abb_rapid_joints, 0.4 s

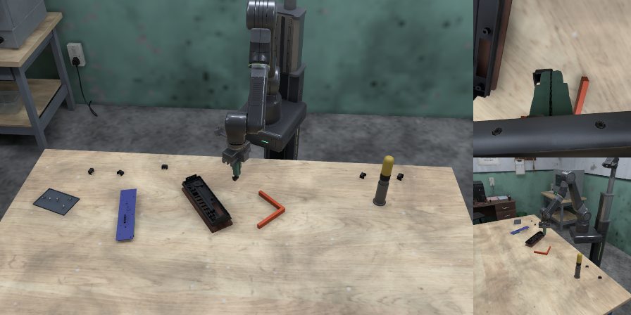R joints -20 36 103 0 41 119, 470 80 126, -1 0 -100, -99 16 0, 1. Torso joints 459. Base. Camera 1696 739 1344, -68 -37 -64, -46 89 -2
MoveAbsJ [-20.1,36.4,102.8,-0.3,40.9,119.4], vmax, fine, tool0;
g_MoveTo 0.6;
Set_torso [458.8];
Set_base [0.0,0.0,0.0];

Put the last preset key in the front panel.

MoveAbsJ [-8.9,42.0,94.0,-0.5,43.5,125.2], vmax, fine, tool0;
g_MoveTo 0.0;
